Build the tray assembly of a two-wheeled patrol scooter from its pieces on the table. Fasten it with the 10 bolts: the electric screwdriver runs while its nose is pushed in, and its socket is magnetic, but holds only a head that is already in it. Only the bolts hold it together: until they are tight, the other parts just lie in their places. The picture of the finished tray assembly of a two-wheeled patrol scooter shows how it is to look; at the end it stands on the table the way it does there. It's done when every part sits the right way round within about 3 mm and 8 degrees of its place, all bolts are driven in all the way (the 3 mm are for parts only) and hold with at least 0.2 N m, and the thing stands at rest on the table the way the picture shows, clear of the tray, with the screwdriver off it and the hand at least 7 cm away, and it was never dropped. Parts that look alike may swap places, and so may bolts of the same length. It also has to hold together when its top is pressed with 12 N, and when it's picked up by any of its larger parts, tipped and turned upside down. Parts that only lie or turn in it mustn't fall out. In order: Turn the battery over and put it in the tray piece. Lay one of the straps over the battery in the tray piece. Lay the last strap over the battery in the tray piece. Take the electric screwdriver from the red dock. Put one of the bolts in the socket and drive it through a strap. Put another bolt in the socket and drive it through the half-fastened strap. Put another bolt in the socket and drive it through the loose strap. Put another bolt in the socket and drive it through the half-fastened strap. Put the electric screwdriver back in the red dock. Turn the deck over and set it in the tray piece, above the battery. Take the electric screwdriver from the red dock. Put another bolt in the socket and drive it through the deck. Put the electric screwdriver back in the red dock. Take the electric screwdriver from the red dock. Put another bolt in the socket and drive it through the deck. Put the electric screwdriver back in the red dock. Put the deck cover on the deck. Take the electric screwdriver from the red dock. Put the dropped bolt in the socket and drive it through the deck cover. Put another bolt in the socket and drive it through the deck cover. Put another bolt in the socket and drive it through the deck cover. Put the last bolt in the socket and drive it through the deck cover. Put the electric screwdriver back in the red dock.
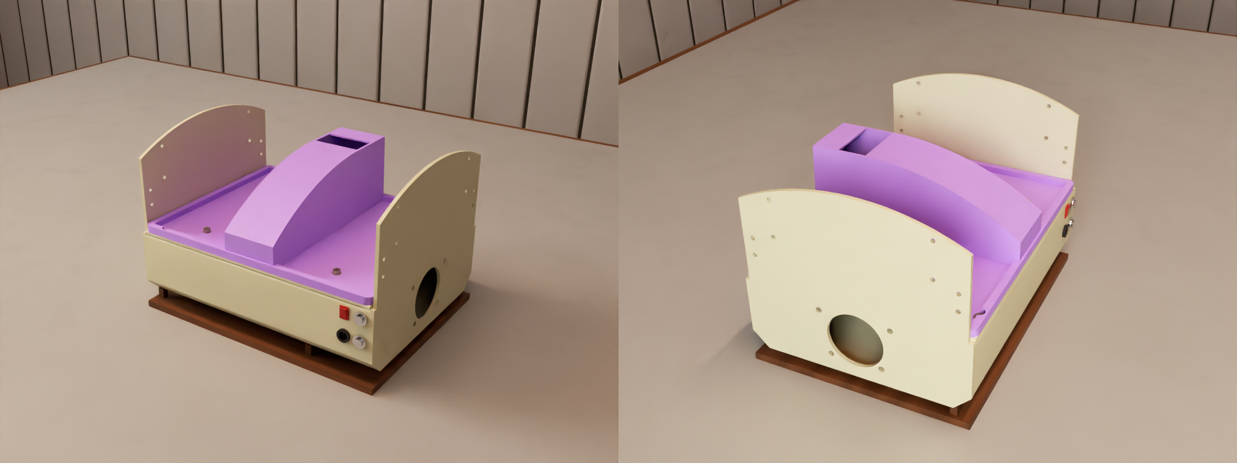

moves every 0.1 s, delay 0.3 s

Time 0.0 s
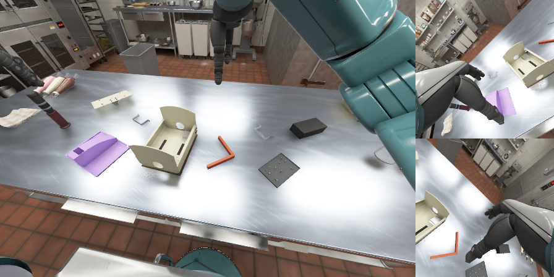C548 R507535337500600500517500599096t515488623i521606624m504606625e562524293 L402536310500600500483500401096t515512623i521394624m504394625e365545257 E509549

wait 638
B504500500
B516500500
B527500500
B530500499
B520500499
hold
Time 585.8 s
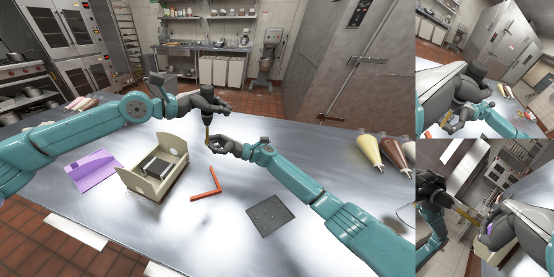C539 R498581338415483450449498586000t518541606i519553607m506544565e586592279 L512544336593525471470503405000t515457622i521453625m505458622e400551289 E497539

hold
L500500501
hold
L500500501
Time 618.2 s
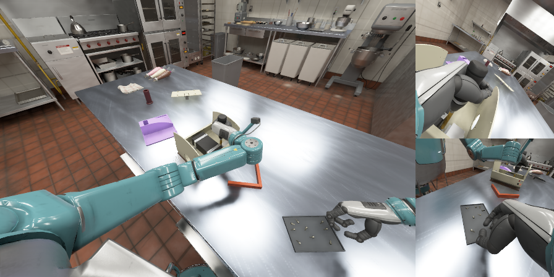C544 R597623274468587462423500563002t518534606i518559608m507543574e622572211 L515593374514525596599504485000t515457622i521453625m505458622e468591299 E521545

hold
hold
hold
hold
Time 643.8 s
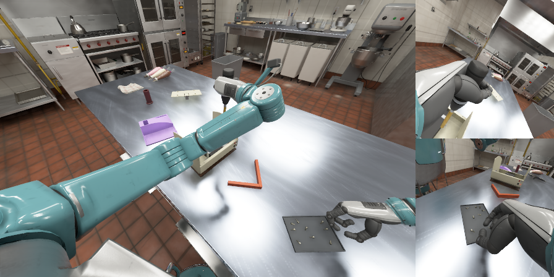C544 R597623274468587462423500563002t518534606i518559608m506543574e622572211 L517551375516526595598504482000t515457622i521453625m505458622e475576308 E521545

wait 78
R499500499
R495504495
R491509490500501500500
R490512490500502500500
R492513491
R496513494
R499512497
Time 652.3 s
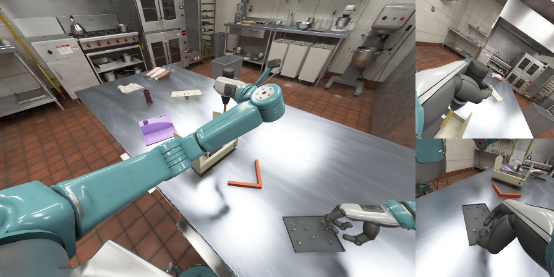C544 R595624272468587462423500564002t518534606i518559608m506543574e622572208 L517551375516526595598504482000t515457622i521453625m505458622e475576308 E521545

R500508500
R500503500
hold
hold
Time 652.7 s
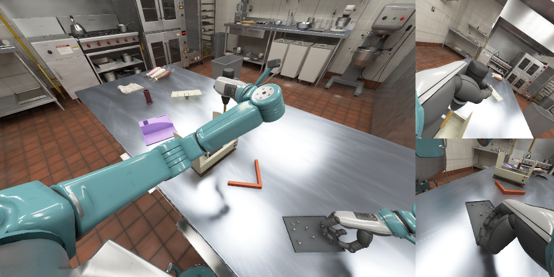C544 R593630269468587462424500565002t518534606i518559608m506543574e621574206 L517551375516526595598504482000t515457622i521453625m505458622e475576308 E521545

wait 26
R499501500
R499502500
R499502500
R499502499
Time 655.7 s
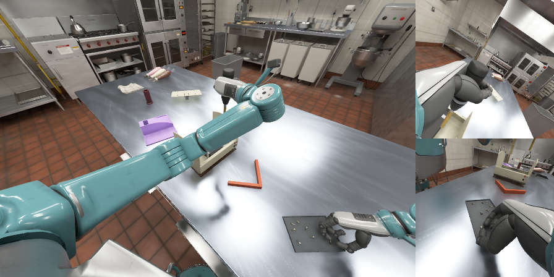C544 R593631269468587462424500565002t518534606i518559608m506543574e621574206 L517551375516526595598504482000t515457622i521453625m505458622e475576308 E521545

R498503499
hold
R500500500
Ri500501500
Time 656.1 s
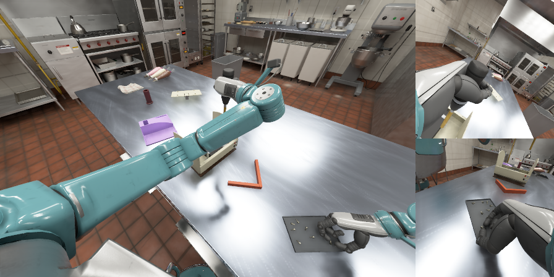C544 R592632269468587462424500565002t518534606i518559608m506543574e621574206 L517551375516526595598504482000t515457622i521453625m505458622e475576308 E521545

hold
hold
hold
Rt499501500
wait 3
R499500500
R498501500
R498501500
hold
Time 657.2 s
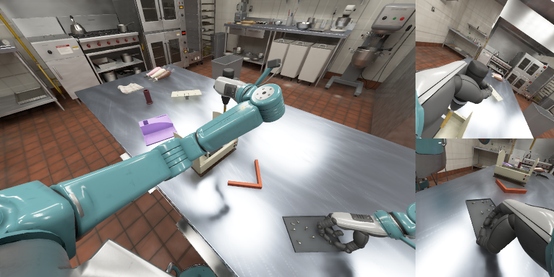C544 R592632269468587462424500565002t517535606i518560608m506543574e621575206 L517551375516526595598504482000t515457622i521453625m505458622e475576308 E521545

hold
Rt500499500
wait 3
Re497505499
hold
Ri500499500
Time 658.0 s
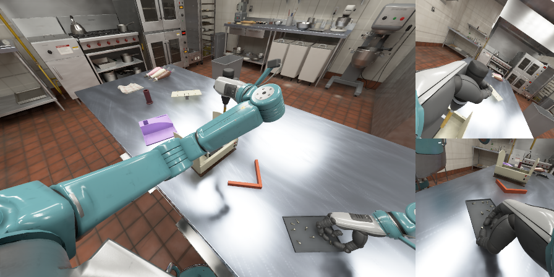C544 R592632269468587462424500565002t517534606i518560608m506543574e621575206 L517551375516526595598504482000t515457622i521453625m505458622e475576308 E521545

R500501500t500503499i500497499m500500499
Rm500500497
R501502500t501504499i501497499
Rm500500497
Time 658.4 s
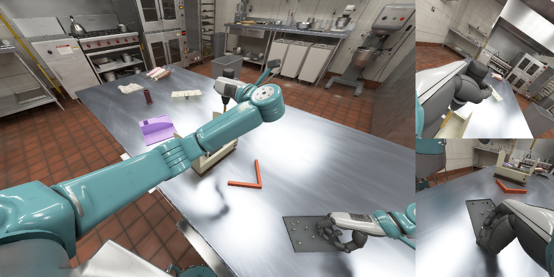C544 R592632270468587462424500565003t517534606i518560608m506543574e620576206 L517551375516526595598504482000t515457622i521453625m505458622e475576308 E521545

R500499501m500500497
R499501500i500499499m500500497
Rt500502500i500499500m500500497
R500499500t499501500i500499500m500500497
